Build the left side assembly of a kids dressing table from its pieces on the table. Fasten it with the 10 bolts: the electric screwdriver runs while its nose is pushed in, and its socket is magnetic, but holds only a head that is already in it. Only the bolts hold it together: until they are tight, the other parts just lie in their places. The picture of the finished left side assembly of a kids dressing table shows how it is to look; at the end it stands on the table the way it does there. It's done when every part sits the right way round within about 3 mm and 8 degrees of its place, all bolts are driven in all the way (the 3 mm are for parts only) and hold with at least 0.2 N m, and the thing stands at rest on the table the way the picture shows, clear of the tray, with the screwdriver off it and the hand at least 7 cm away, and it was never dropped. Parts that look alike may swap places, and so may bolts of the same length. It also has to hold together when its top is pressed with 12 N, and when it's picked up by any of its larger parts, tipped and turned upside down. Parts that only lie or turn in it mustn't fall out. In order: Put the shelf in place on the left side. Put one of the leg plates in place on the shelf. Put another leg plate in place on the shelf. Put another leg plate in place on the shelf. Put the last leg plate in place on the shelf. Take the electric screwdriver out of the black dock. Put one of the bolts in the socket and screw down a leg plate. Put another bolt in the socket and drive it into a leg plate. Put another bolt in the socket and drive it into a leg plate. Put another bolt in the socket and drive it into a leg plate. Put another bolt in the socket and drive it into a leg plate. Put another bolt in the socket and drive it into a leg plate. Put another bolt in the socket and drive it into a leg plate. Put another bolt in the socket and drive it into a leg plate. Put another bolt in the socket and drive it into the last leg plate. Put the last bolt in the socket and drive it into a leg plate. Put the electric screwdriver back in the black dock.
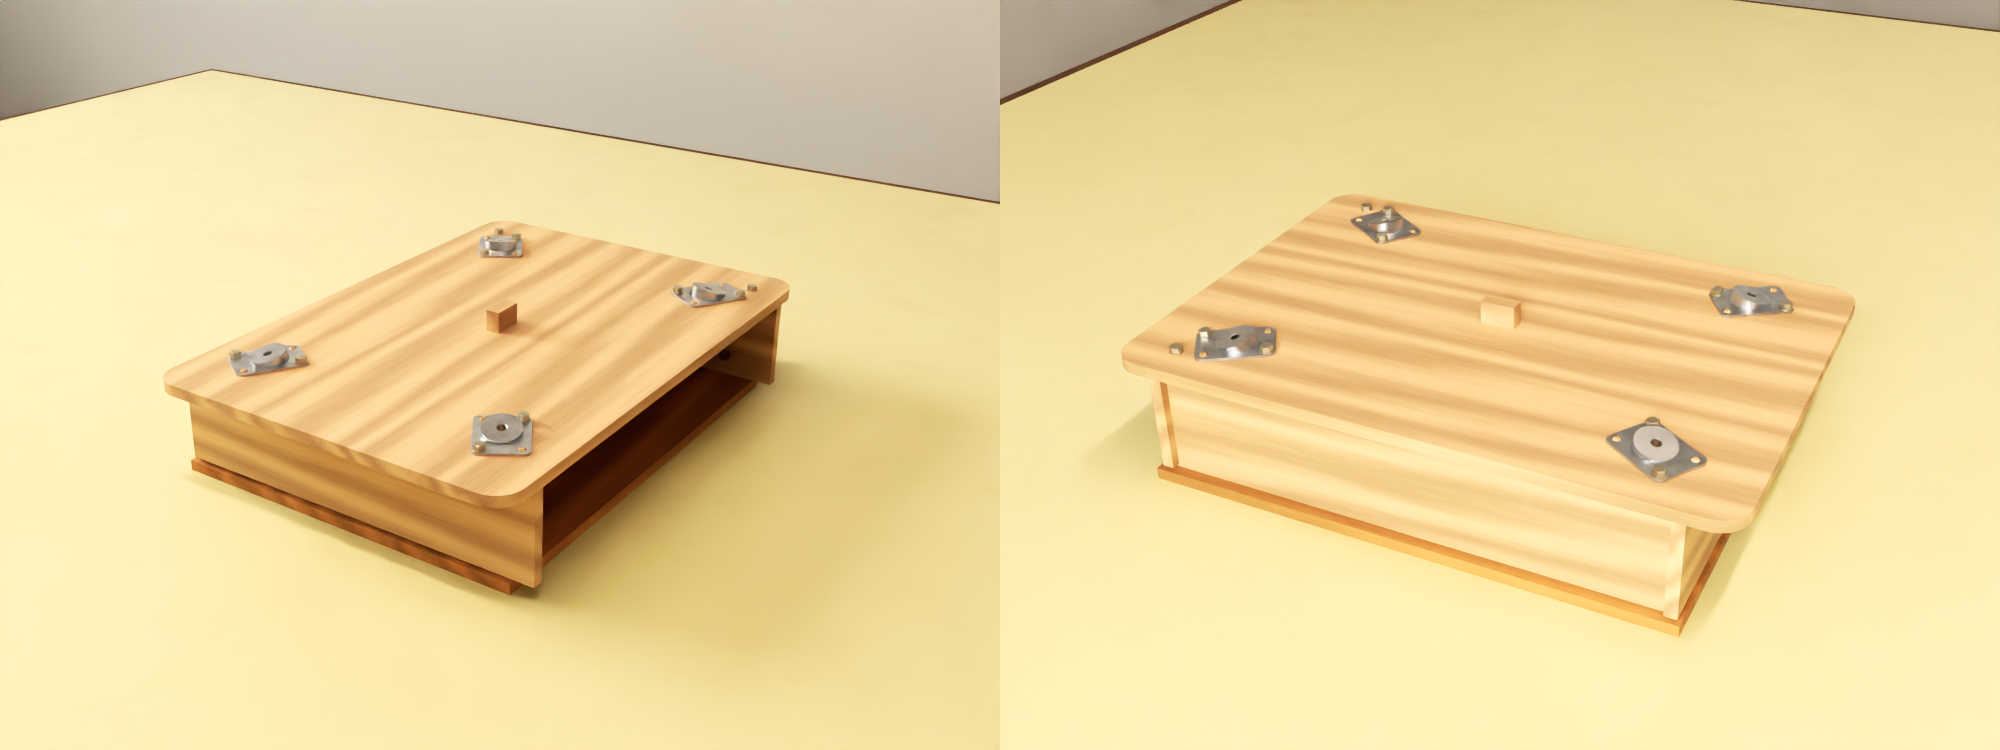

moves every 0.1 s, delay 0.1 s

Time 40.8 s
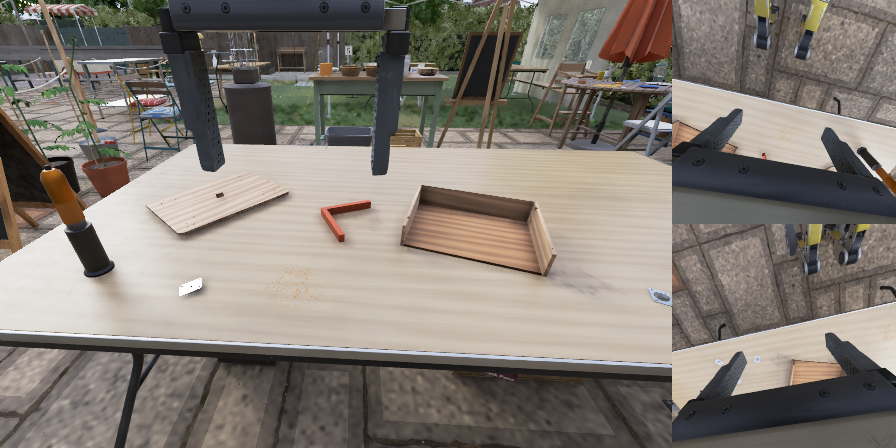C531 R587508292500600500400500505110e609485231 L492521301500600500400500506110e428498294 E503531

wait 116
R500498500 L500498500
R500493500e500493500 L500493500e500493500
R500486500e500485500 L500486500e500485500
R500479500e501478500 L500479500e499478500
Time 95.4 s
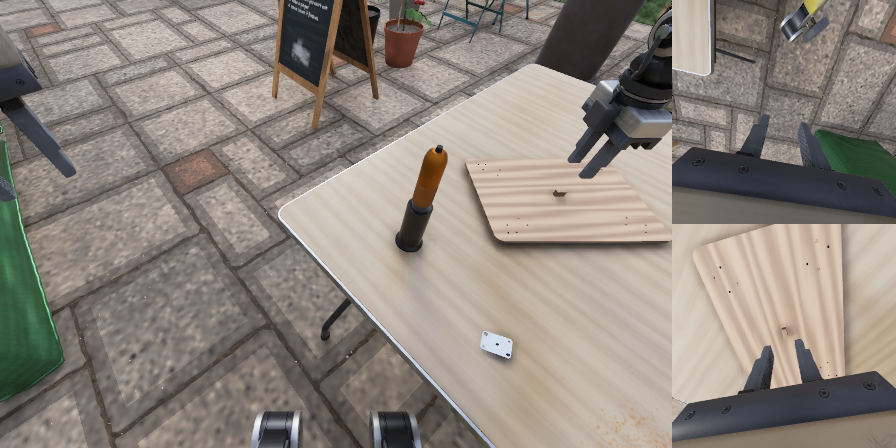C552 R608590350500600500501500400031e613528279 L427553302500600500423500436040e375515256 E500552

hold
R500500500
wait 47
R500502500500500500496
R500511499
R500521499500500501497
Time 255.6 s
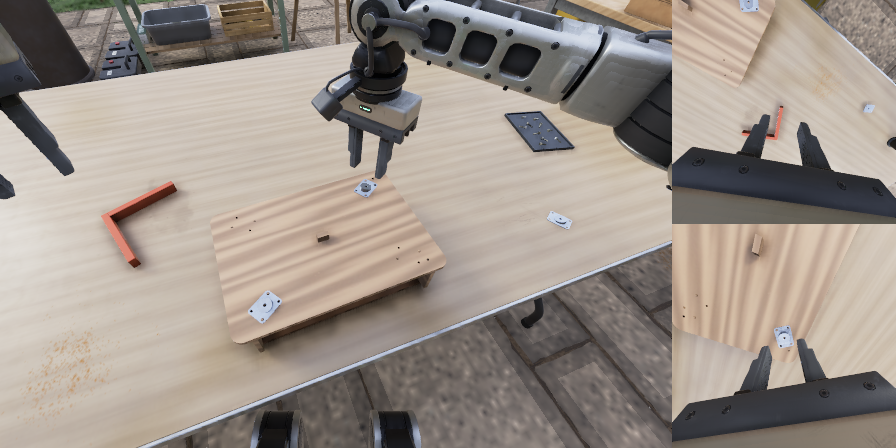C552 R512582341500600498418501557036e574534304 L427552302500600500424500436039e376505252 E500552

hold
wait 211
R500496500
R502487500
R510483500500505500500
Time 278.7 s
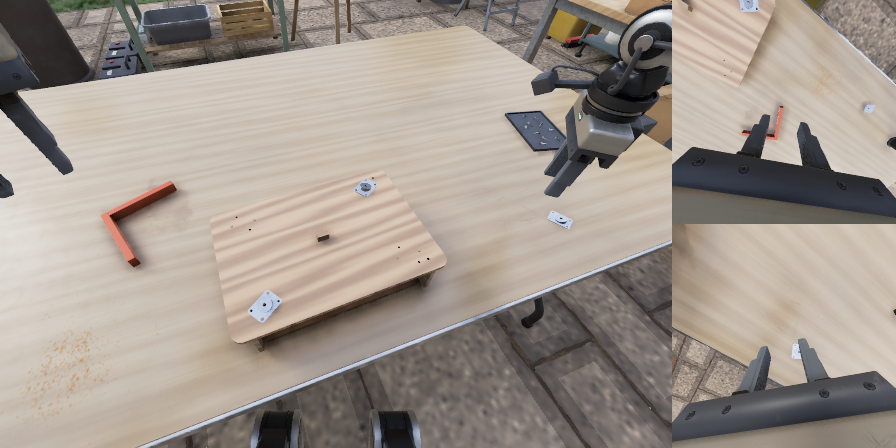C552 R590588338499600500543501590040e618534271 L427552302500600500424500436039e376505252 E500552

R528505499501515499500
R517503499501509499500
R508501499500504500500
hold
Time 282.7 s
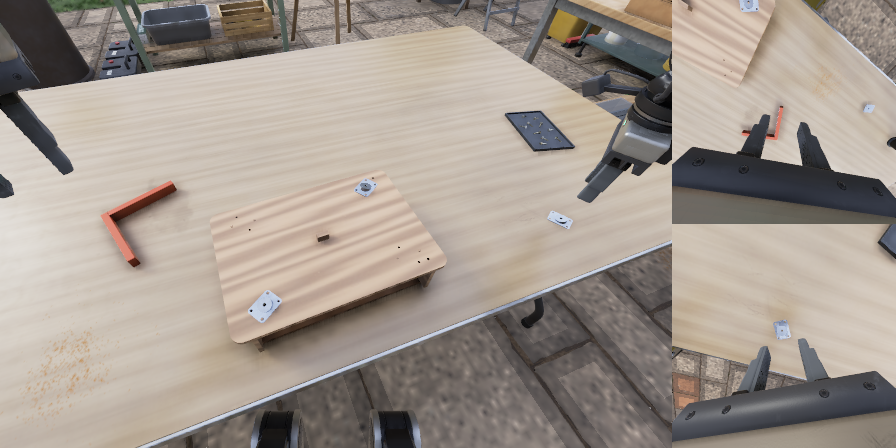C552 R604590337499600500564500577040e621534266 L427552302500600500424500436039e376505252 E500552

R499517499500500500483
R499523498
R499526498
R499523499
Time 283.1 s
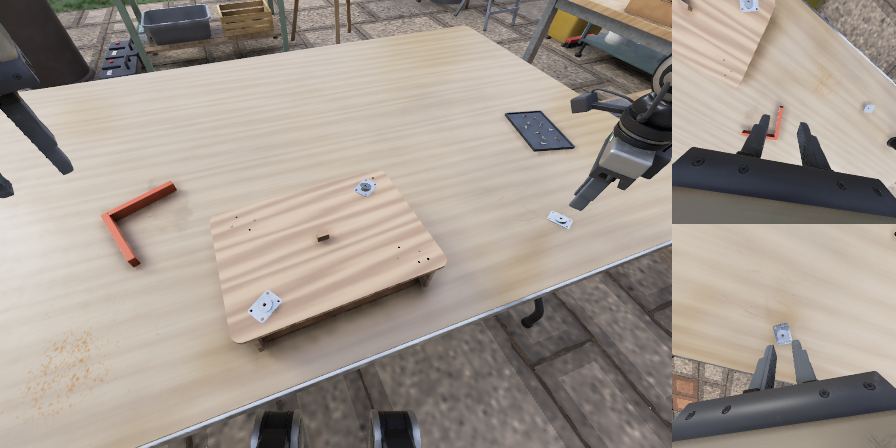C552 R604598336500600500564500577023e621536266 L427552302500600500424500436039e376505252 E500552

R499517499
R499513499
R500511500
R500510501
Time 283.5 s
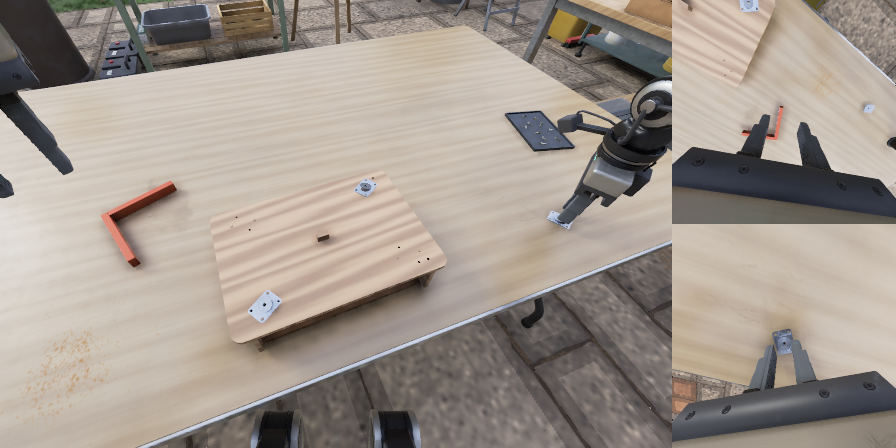C552 R604605336499600500564500577023e621539266 L427552302500600500424500436039e376505252 E500552

R500510500
R500507500
hold
hold
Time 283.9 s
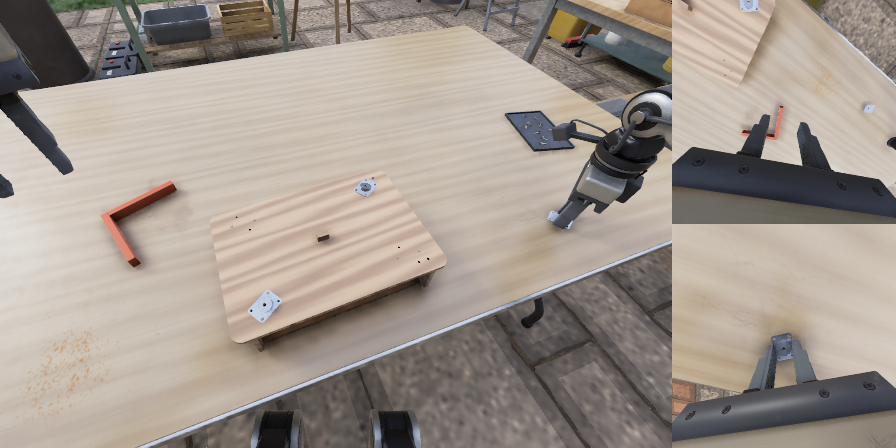C552 R604609336500600500564500577023e620540267 L427552302500600500424500436039e376505252 E500552

R500501500500500500477
hold
hold
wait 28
R500495500
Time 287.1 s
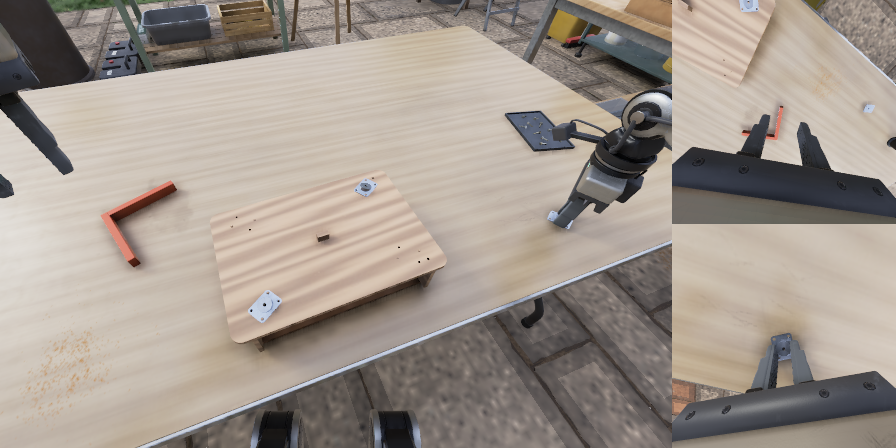C552 R604609336500600500564500577018e620540267 L427552302500600500424500436039e376505252 E500552

R499484500
R496472497
R489464489
R484461482
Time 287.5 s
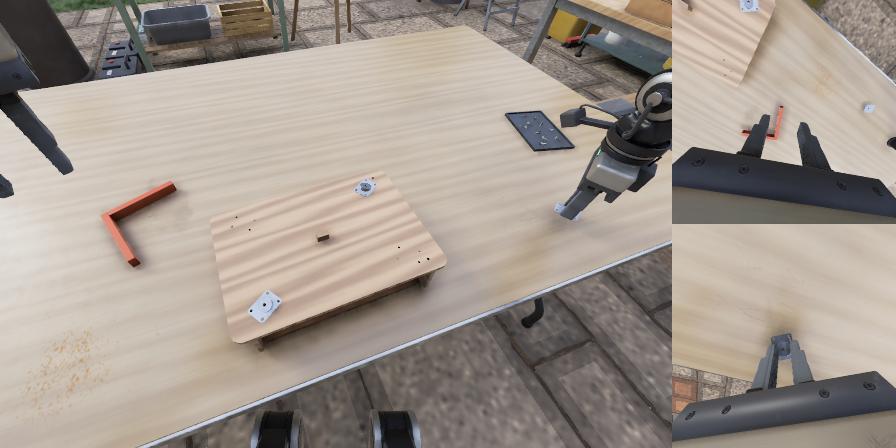C552 R602600335500600500564500577018e621538266 L427552302500600500424500436039e376505252 E500552

R480461477
R477462475
R476463474e505487491
R475463474499500500500
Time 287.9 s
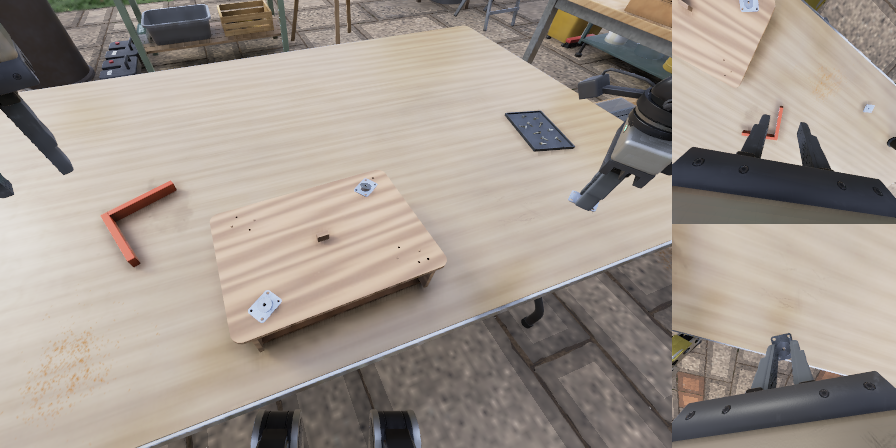C552 R593583325500600501564499577018e624533260 L427552302500600500424500436039e376505252 E500552

R475462474
R475462474
R475463474
R476464474
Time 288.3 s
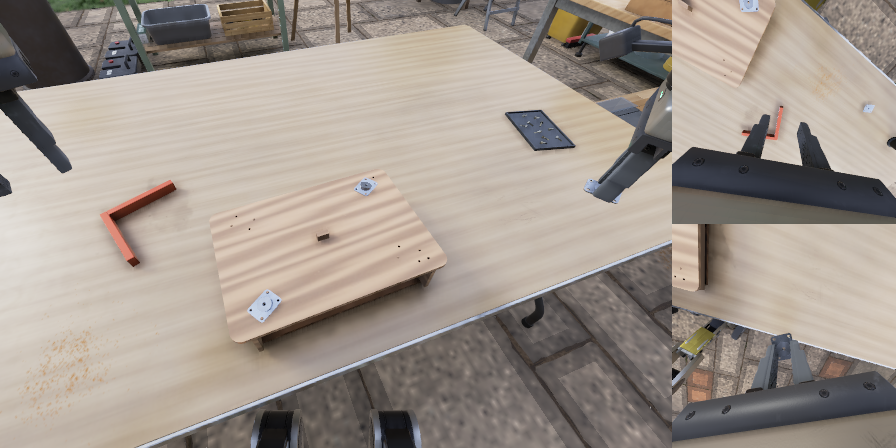C552 R582566313500600501564499577018e625528257 L427551302500600500424500436039e376505252 E500552

R478466476
R482471480
R487480486
R491488492
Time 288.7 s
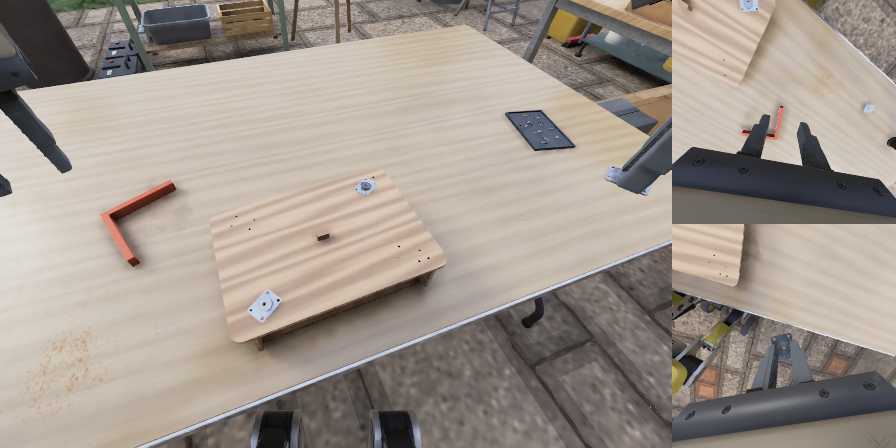C552 R574552304500600500564500577018e625525259 L427551302500600500424500436039e376505252 E500552

R496495497
R499499499
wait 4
B500500501
R498500502500499500500 L498500498 B499500509
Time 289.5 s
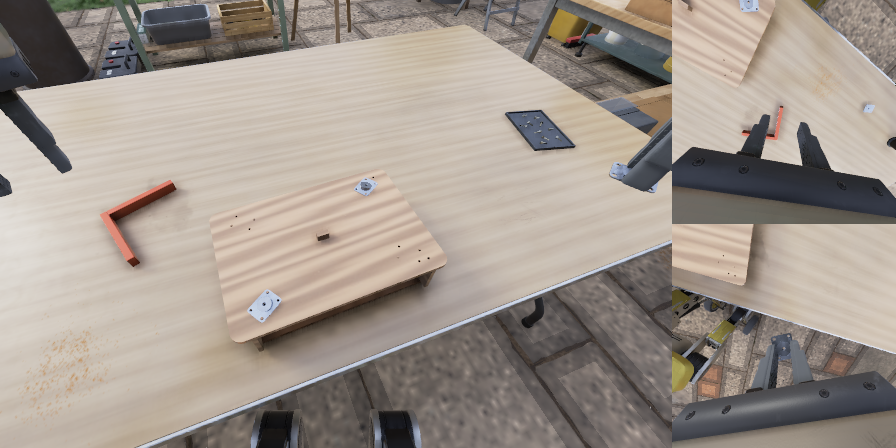C552 R572550302500600500564500577018e624524261 L427551302500600500424500436039e376505252 E500552

R493500506500498500500 L493500494500498500500 B497500525
R486500511500496500500 L486500488500495500500 B495500542
R481500514500494499500 L482500484500494500500 B493500555
R481500514500494499500 L484500484500494500500 B492499562
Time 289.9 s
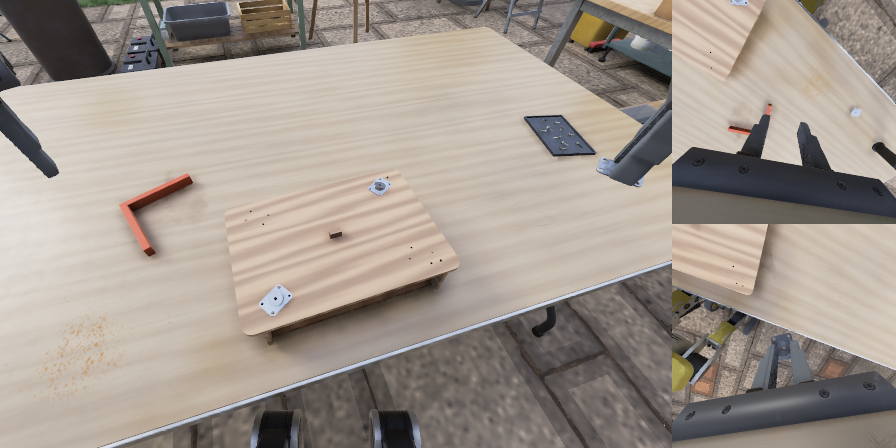C552 R569550305499600500561501579018e622523264 L424551299500600500426500433039e374508248 E500552

R486500510501495500500 L488500487500495500500 B492499565
R492500505501497501500 L493500492500497500500 B492500562
R498500501 L499500498500500500500 B493500554
R506499496500502500500 L505500505500502500500 B495500542
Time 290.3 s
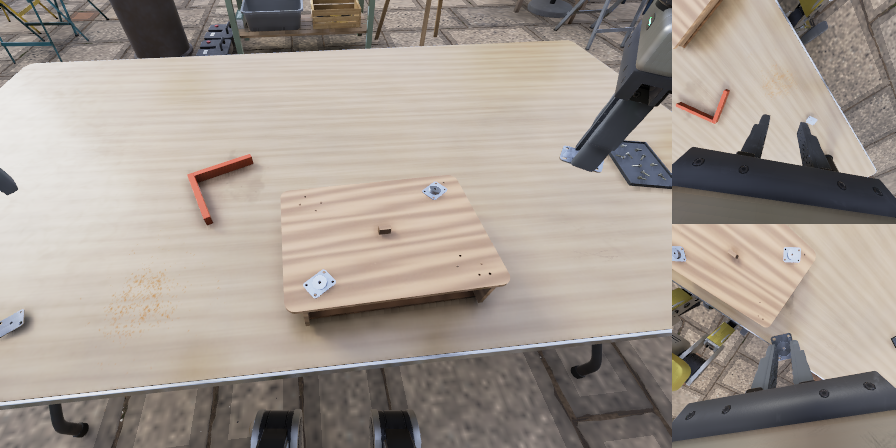C552 R563550310500600500555500583018e618523272 L418551293501600500431501428039e371516243 E500552

R514500491500504500500 L512500512500504501500 B497500526
R519500487500506500500 L517500516500506501500
R520500485500506500500 L518500517500506500500
R516500488500505500500 L515500514500505500500e508481515
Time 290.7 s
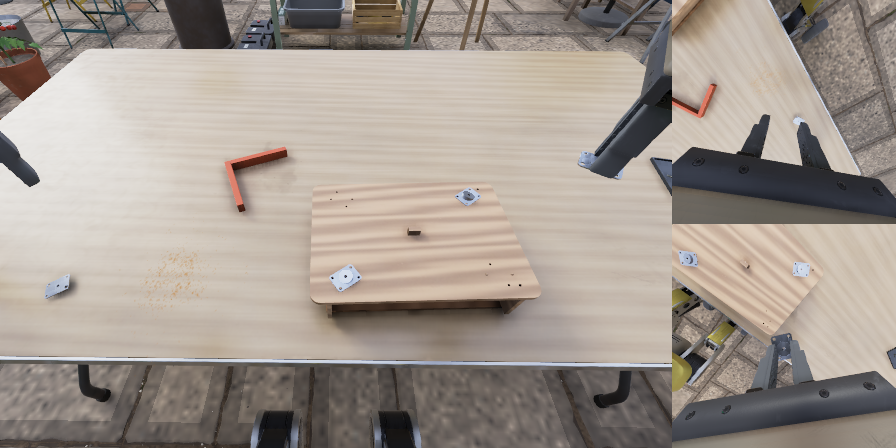C552 R568550306500600500560500580018e621523266 L423551298500600500427500432039e374510247 E500552

R508500493499503500500 L508500507
R502500497 L503500502500501499500
hold
L500500501
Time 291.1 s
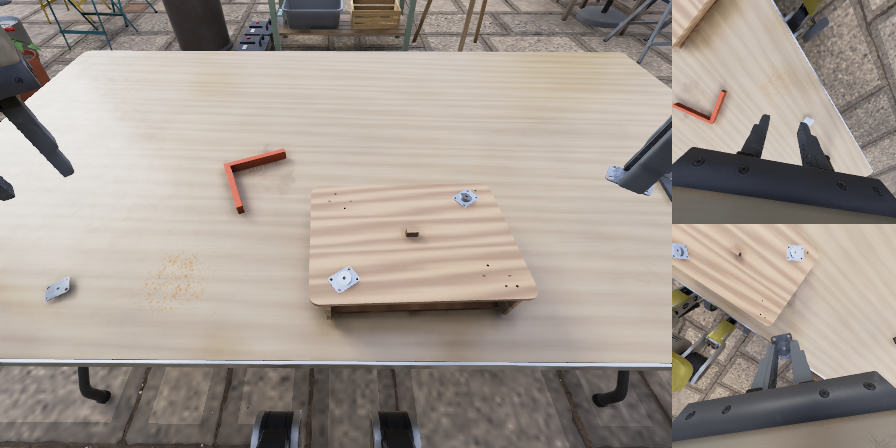C552 R572551302500600500564500577018e624524261 L427552302500600500424500435039e376506252 E500552

hold
R500500500
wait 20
R493503503
R482508508500499500500
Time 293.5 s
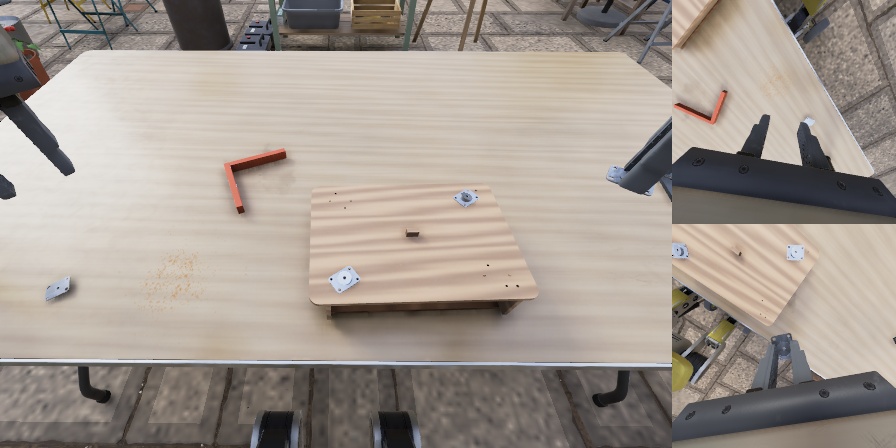C552 R572551302500600500563500577018e624524261 L427552302501600500424501435039e376506252 E500552

R471513513500498500500
R463517517500498500500
R458520518500498500500
R456520519501497501500
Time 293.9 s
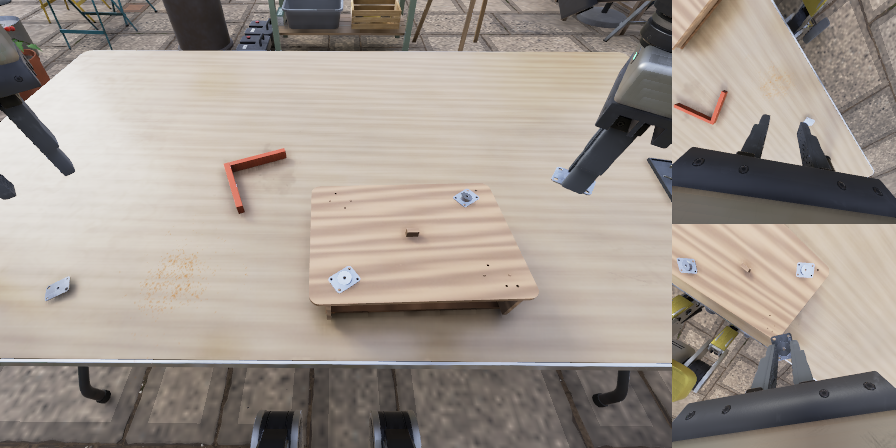C552 R558558309500600499562500579018e615526276 L427552302501600500424501435039e376506252 E500552

R456520519501497501500
R457520520501498501500
R457519520501498500500e466504530
R457519519500497500500
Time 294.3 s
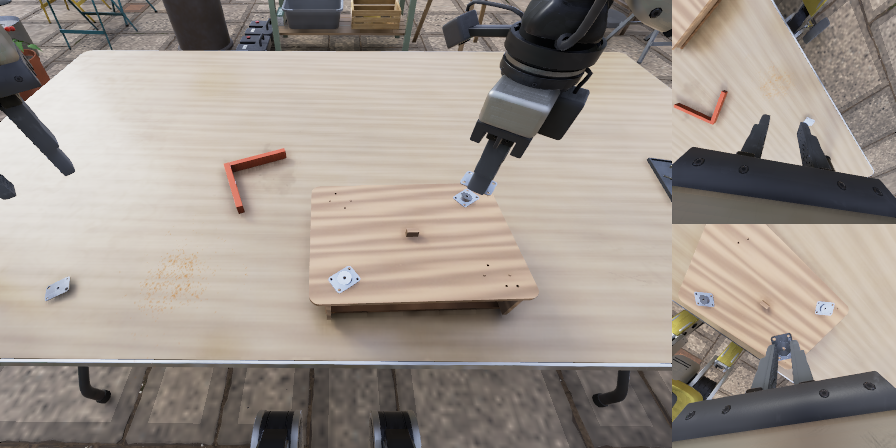C552 R541566316500600500559500581018e605528287 L427552302501600500424501435039e376506252 E500552

R456519520500497501500
R456520521501498501500
R456520521501498500500
R457520520501497500500
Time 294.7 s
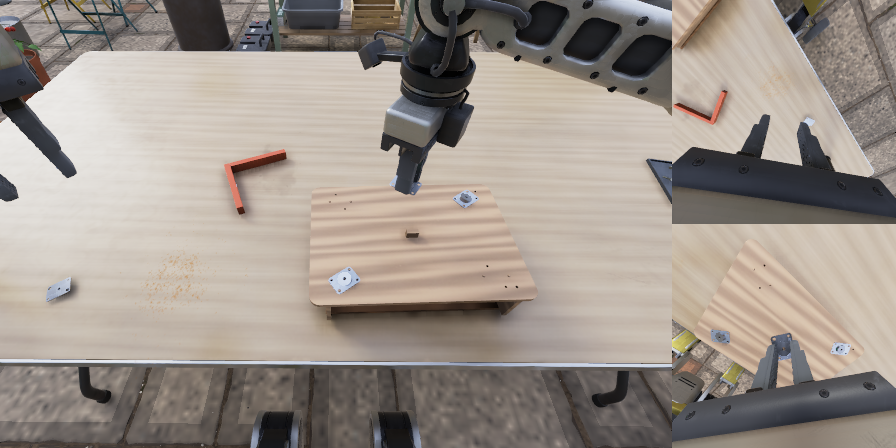C552 R522575325500600499556501583018e588532299 L427553302501600500424501435039e376506252 E500552

R461520519501497501500
R465520517501498501500
R477519511
R491518504
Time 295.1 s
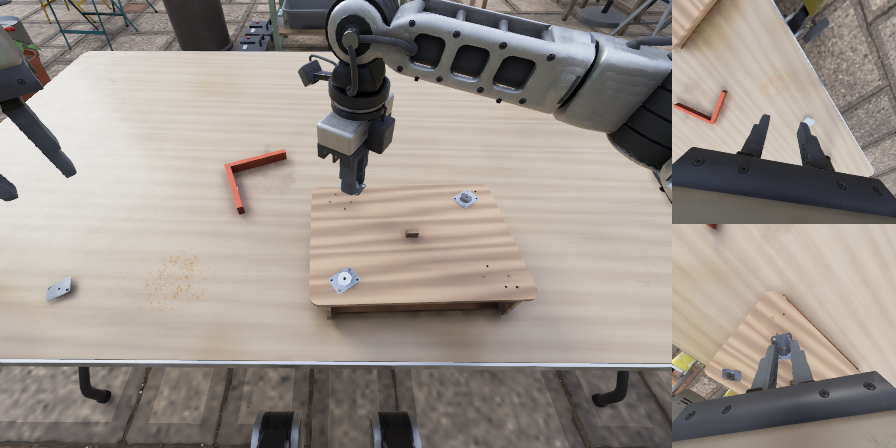C552 R503585333500600500552501585018e568536305 L427553302501600500424501435039e376506252 E500552

R500512501
hold
hold
hold
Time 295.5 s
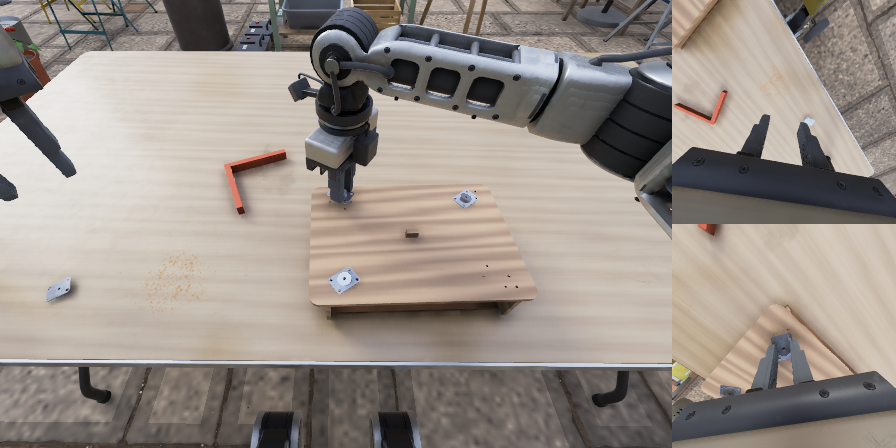C552 R502589334499600500552500585018e568538305 L427553302501600500424501435039e376506252 E500552

hold
R500500501
hold
R500500500
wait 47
R500504500
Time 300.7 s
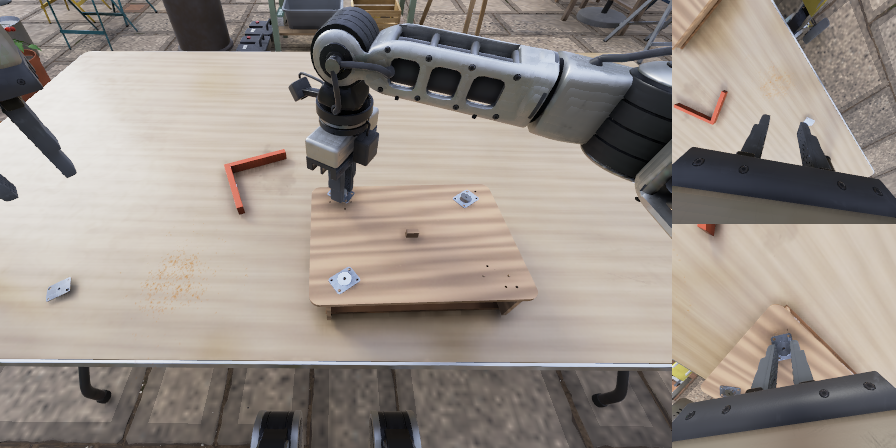C552 R502589334499600500552500585018e568538305 L427553302501600500424501435039e376506252 E500552

R499508501501499499500
R499509501
R499508501
R500507500
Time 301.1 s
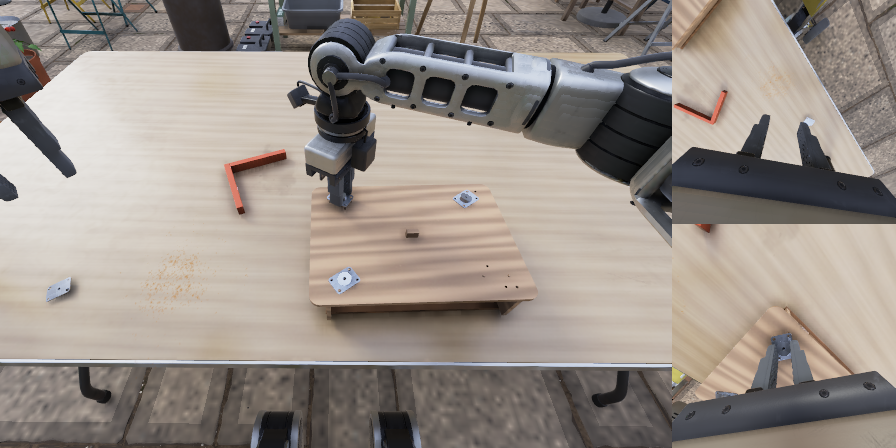C552 R502592334500600501552499586018e568539305 L427553302501600500424501435039e376506252 E500552

R500505500
hold
R500501502
hold
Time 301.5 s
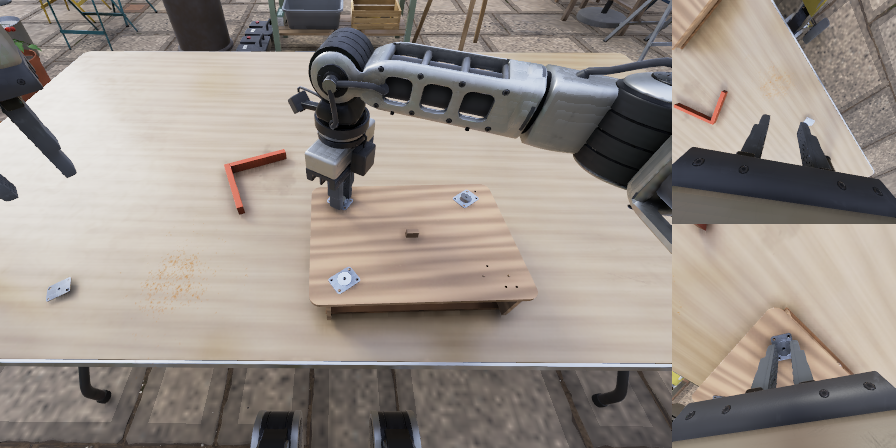C552 R502594334500600501551499586018e568540305 L427553302501600500424501435039e376506252 E500552

R499501501
R499501500
R499501499501500500500
R500501499
R501501499
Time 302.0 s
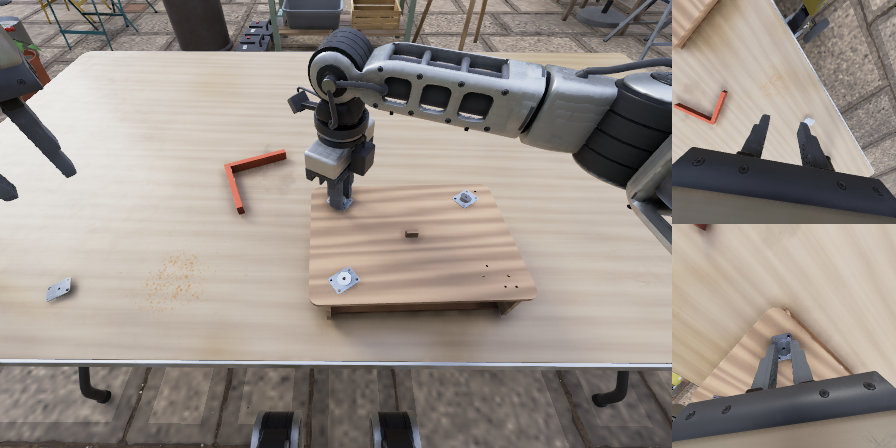C552 R501594334501600501552498586018e567540305 L427553302501600500424501435039e376506252 E500552

R501501500
R501501501
R501501502
R500501502
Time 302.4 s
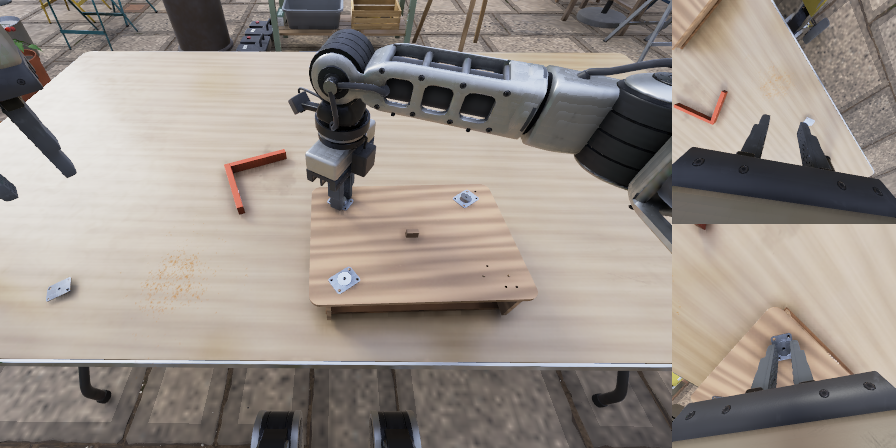C552 R502594334500600501551499586018e568540305 L427553302501600500424501435039e376506252 E500552

hold
R500501500
hold
hold
